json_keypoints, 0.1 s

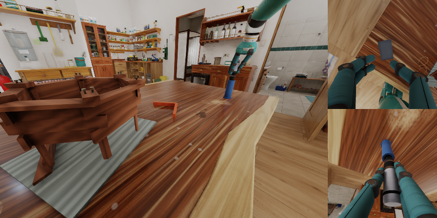R 353 -845 175, 17 -28 -95, 84 54 -1, 21, tips 0 -2 153, 12 36 158, -12 37 158. L 419 523 291, 0 0 -100, 55 -83 0, 33, tips 0 26 146, 12 -24 147, -12 -24 146. Base. Head -44 25. Camera 169 -65 236, 65 -63 -42, -70 -72 0
{"right": {"points": [333.2, -811.8, 288.7, 335.8, -856.4, 175.5, 370.5, -834.5, 175.1], "thumb": [0.0, -1.8, 152.8], "index": [11.5, 36.0, 157.8], "middle": [-11.5, 36.7, 157.6]}, "left": {"points": [419.5, 523.3, 411.4, 433.9, 500.9, 291.4, 404.5, 545.1, 291.4], "thumb": [0.0, 26.0, 145.8], "index": [11.5, -24.4, 147.1], "middle": [-11.5, -24.1, 146.3]}, "base": [0.0, 0.0, 0.000], "head": [-0.769, 0.435]}

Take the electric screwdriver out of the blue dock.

{"right": {"points": [334.2, -811.9, 320.4, 345.2, -852.3, 207.2, 367.2, -838.4, 207.4], "thumb": [0.0, 54.2, 113.8], "index": [11.5, -7.0, 150.8], "middle": [-11.5, -8.3, 150.6]}, "left": {"points": [419.2, 524.5, 411.9, 433.8, 501.9, 292.0, 404.4, 546.1, 291.8], "thumb": [0.0, 25.9, 145.9], "index": [11.5, -24.5, 147.0], "middle": [-11.5, -24.0, 146.3]}, "base": [0.0, 0.1, 0.000]}
